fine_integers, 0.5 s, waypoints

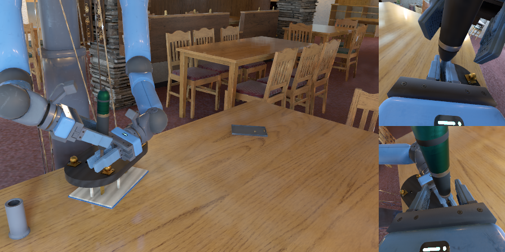R 525 -109 213, 9 85 -52, 99 -14 -7, 62. L 528 -132 138, 24 -93 -27, -95 -28 11, 14. Base. Camera 1291 -403 573, -74 55 -38, 58 81 3
52488,-10873,21306,-17421,-14477,-9101,6207,52756,-13191,13813,16624,-11409,11512,1381,0,0,0

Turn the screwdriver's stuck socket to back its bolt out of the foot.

52487,-10848,21301,-17426,-14478,-9097,6207,53245,-12918,13884,18231,-9784,12826,0,-12,18,8
